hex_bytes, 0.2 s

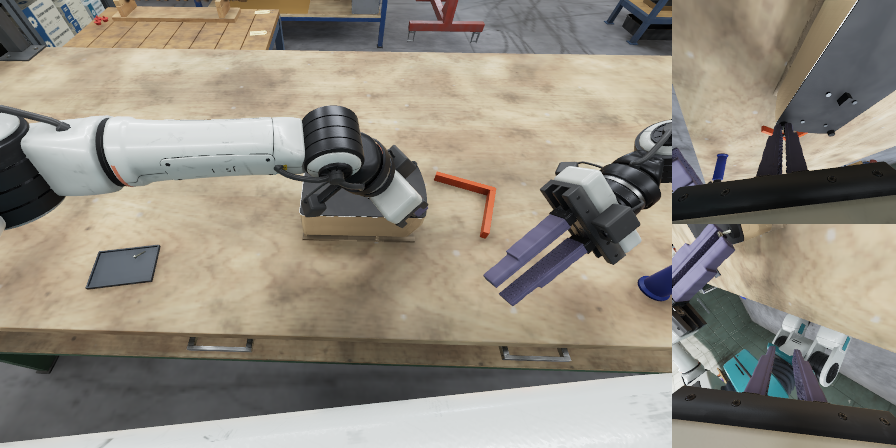R 231 387 171, -72 50 -47, 68 62 -39, 30. L 139 409 330, 56 77 31, -48 0 88, 6. Base. Head -5 55. Camera 1277, 0 82 58, 100 0 0

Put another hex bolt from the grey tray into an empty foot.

800800800800800800C3180B7FB81F812800816FFB800800800800800
